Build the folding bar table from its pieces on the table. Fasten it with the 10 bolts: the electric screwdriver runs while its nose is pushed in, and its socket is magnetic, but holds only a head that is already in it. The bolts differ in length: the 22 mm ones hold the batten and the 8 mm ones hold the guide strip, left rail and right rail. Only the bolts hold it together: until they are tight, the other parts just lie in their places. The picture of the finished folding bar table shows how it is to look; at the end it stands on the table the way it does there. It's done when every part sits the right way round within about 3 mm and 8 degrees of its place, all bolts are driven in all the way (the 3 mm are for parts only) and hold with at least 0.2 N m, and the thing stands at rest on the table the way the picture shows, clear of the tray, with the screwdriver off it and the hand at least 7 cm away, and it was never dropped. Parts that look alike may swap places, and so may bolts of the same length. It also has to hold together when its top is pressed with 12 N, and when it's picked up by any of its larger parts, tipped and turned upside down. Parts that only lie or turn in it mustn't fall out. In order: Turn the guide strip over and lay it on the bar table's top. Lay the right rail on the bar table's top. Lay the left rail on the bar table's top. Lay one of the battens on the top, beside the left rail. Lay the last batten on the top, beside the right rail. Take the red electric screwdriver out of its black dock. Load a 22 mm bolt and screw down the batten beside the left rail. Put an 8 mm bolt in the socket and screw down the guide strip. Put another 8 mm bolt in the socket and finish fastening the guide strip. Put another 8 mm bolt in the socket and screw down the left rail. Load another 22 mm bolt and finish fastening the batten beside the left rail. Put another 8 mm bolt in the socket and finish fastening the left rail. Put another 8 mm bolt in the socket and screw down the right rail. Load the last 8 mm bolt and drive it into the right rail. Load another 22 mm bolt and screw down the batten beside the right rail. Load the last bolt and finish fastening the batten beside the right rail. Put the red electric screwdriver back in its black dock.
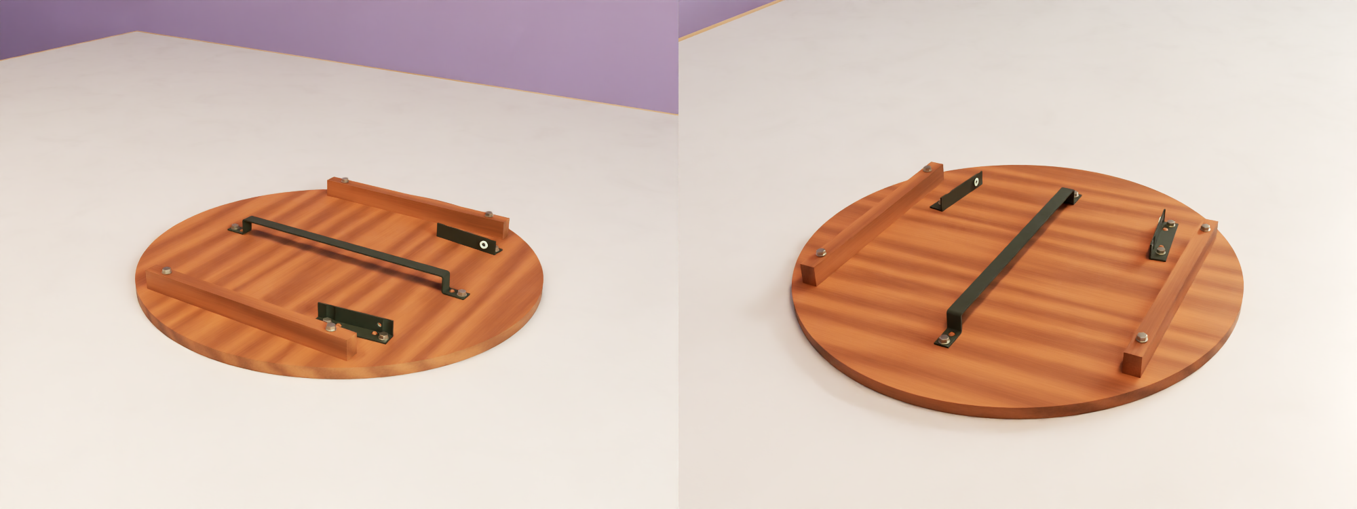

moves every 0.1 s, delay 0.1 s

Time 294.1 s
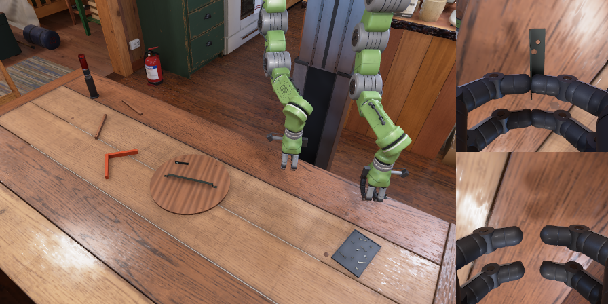C543 R556720465500600503515497599014t518485630i518515630m482515630r482485630e548655540 L621722429500600500486500401000t518505629i518492629m482494630r482506630e625660507

hold
hold
hold
hold
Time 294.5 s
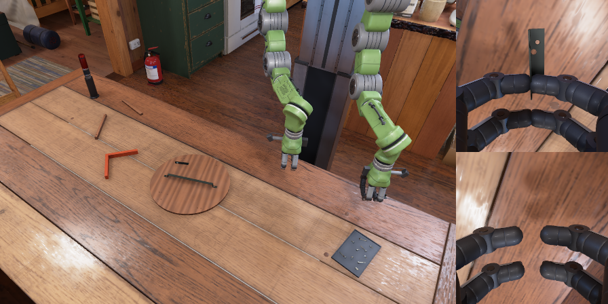C543 R556720465500600503515497599014t518485630i518515630m482515630r482485630e548655540 L621722429500600500486500401000t518505629i518492630m482494630r482506630e625660507

hold
hold
hold
Lm500516490r500484490
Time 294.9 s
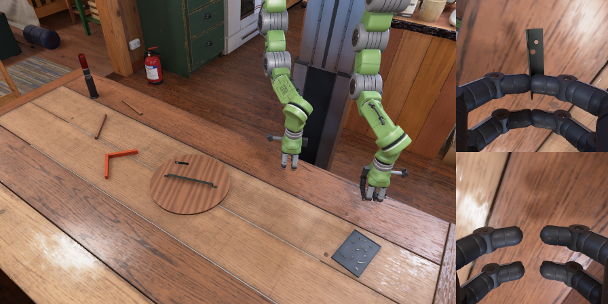C543 R556720465500600503515497599014t518485630i518515630m482515630r482485630e548655540 L621722429500600500486500401000t518505629i518492630m482494630r482506630e625660507

hold
hold
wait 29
B502496500
B505488500
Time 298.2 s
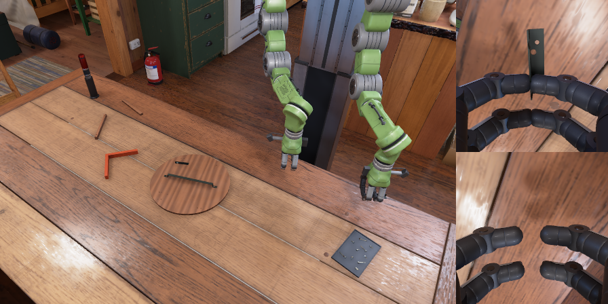C543 R556720465500600503515497599014t518485630i518515630m482515630r482485630e548655540 L621722429500600500486500401000t518505629i518492630m482494631r482506631e625660507

B508478500
B512469500
B515461500
B518453500
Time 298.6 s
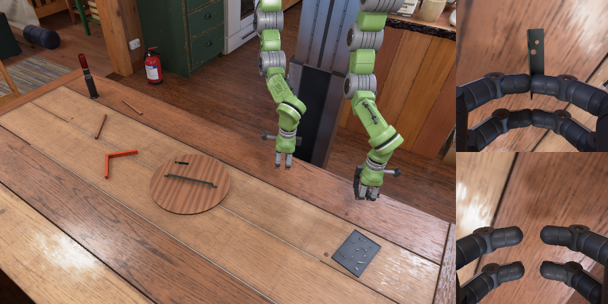C543 R548720466500600503515497599014t518485630i518515630m482515630r482485630e540655543 L613722431500600500486500401000t518505629i518492630m482494631r482506631e617660509

B520447500
B523442500
B524438500
B525434500
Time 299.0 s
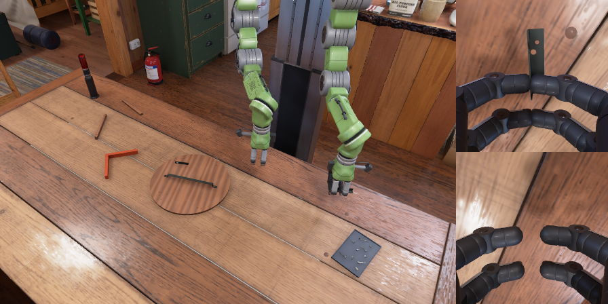C543 R525720472500600503515497599014t518485630i518515630m482515630r482485630e518655548 L591722436500600500486500401000t518505629i518492630m482494631r482506631e595660514

B526432501
B526431500
B526432500
Li500510495 B525434500
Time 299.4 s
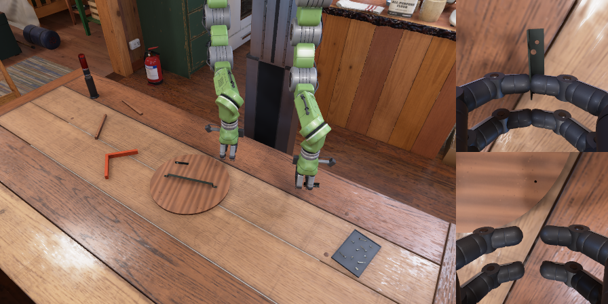C543 R493720480501600503515497599014t518485630i518515630m482515630r482485630e482655557 L558722444500600500486500401000t518505629i518492630m482494631r482506631e559660523

B524438501
B522442500
B520448500
B517455500
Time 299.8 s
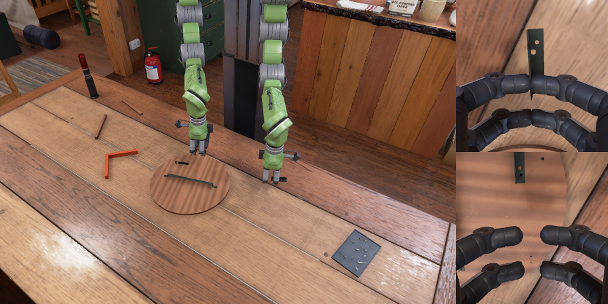C543 R469720485501600503515497599014t518485630i518515630m482515630r482485630e462655561 L534722450500600500486500401000t518505629i518492630m482494631r482506631e539660528

B515462500
B512470500
B508479500
B504488500
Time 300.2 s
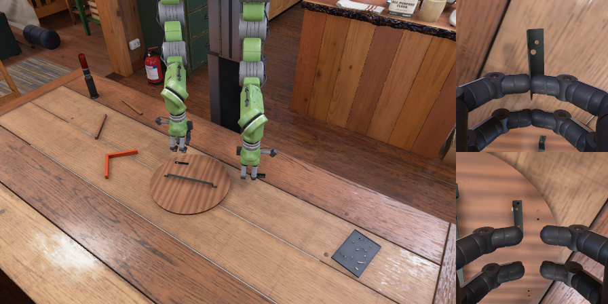C543 R450720490501600503515497599014t518485630i518515630m482515630r482485630e443655566 L516722455500600499486500401000t518505629i518492630m482494631r482506631e520660533

hold
hold
hold
hold
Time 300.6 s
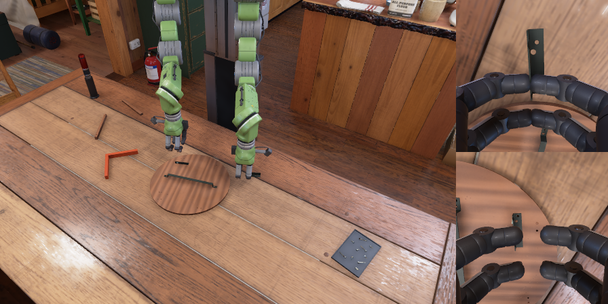C543 R449719490501600503515497599014t518485630i518515630m482515630r482485630e442655566 L514722455500600500486500401000t518505629i518492630m482494631r482506631e519660533

Lt500491493
hold
hold
hold
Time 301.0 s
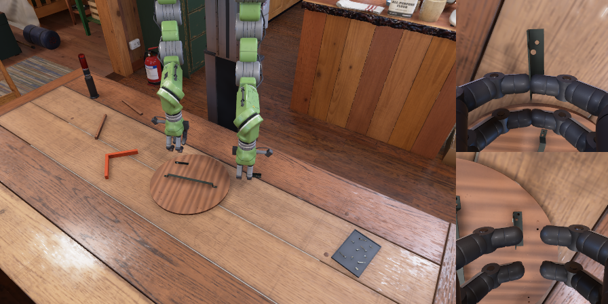C543 R449720490500600503515497599014t518485630i518515630m482515630r482485630e442655566 L514722455500600500486500401000t518504629i518492630m482494631r482506631e519660533

hold
hold
hold
Lt500492494
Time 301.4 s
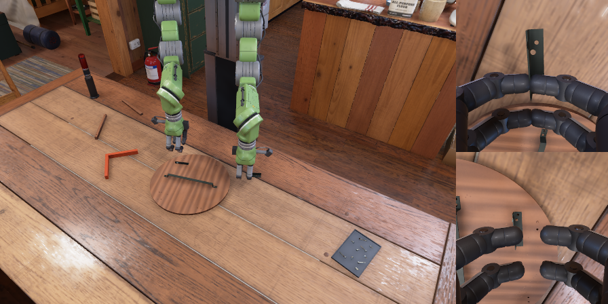C543 R449720490500600503515497599014t518485630i518515630m482515630r482485630e442655566 L515722455500600500486500401000t518504629i518492630m482494631r482506631e519660533

hold
hold
hold
hold
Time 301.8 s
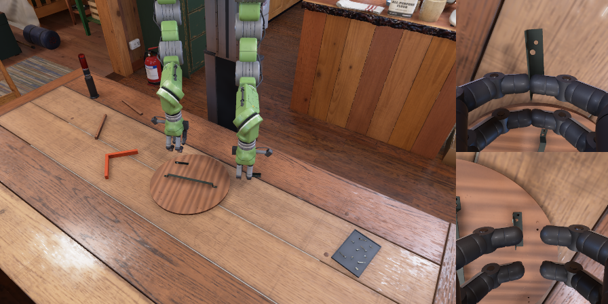C543 R449720490500600503515497599014t518485630i518515630m482515630r482485630e442655566 L514722455500600500486500401000t518504629i518492630m482494631r482506631e519660533

hold
hold
hold
hold
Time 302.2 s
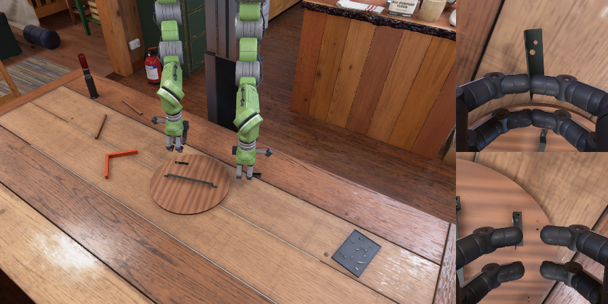C543 R449720490500600503515497599014t518485630i518515630m482515630r482485630e442655566 L515722455500600500486500401000t518504629i518492630m482494631r482506631e519660533

hold
hold
hold
hold
hold
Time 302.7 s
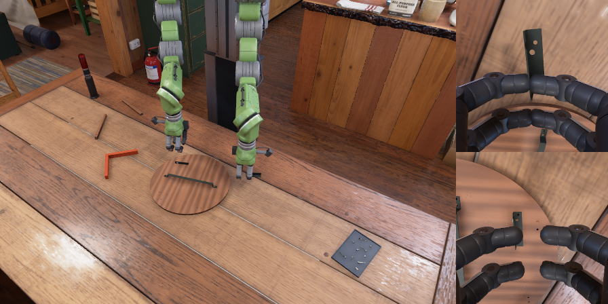C543 R449720490500600503515497599014t518485630i518515630m482515630r482485630e442655566 L515722455500600500486500401000t518504629i518492630m482494631r482506631e519660533

hold
Li500511494
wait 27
L500498501
R500498501e500506499 Le500506499
Re500511499 Le500511499
Re500514499 Le500515499
Re500514499 Le500514498
